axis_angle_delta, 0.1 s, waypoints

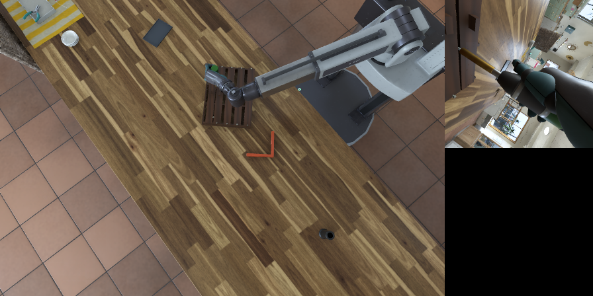R 643 -438 168, -64 -72 -26, 76 -63 -12, 0, tips 65 96 78, 21 43 87, 5 34 82, -11 34 77, -28 41 73. Base. Camera 1005 122 1434, -11 -17 -98, -79 61 -2

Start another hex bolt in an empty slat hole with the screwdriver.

position: 0.0 0.2 1.0; rotation: 0.78 -0.62 -0.04 0.4; thumb: 0.0 -0.1 0.1; index: 0.0 -0.1 -0.6; middle: 0.0 0.0 -0.8; ring: 0.0 0.0 -0.6; little: 0.0 -0.1 -0.2
base: 0.0 0.0 0.0
